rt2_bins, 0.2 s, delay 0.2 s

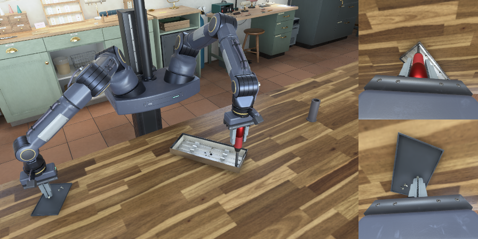R 381 -593 16, -6 1 -100, -7 -100 0, 2. L 625 92 154, -6 1 -100, -16 -99 0, 35. Base. Camera 1233 -435 742, -76 37 -53, 46 89 -6

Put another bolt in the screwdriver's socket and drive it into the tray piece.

0 128 128 128 128 128 128 255 127 128 131 128 128 128 197 128 128 128
